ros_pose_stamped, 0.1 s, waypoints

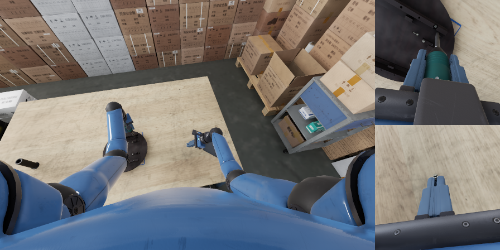R 460 -20 91, 0 69 -72, 100 1 0, 2. L 555 375 159, 0 0 -100, 50 -87 0, 36. Base. Camera 96 -2 993, 50 -1 -87, -2 -100 0
right_pose: {position: {x: 0.4602, y: -0.0200, z: 0.0907}, orientation: {x: -0.654, y: -0.658, z: -0.263, w: 0.265}}
right_gripper: {position: 0.0017}
left_pose: {position: {x: 0.5554, y: 0.3755, z: 0.1592}, orientation: {x: 0.966, y: 0.259, z: 0.000, w: 0.002}}
left_gripper: {position: 0.0363}
base: {forward: 0.0000, left: 0.0000, turn_left: 0.000}

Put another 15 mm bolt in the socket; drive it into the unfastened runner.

right_pose: {position: {x: 0.4609, y: -0.0196, z: 0.0908}, orientation: {x: -0.653, y: -0.661, z: -0.260, w: 0.264}}
right_gripper: {position: 0.0000}
left_pose: {position: {x: 0.5546, y: 0.3745, z: 0.1568}, orientation: {x: 0.966, y: 0.259, z: 0.000, w: 0.006}}
left_gripper: {position: 0.0266}
base: {forward: 0.0000, left: -0.0005, turn_left: 0.000}
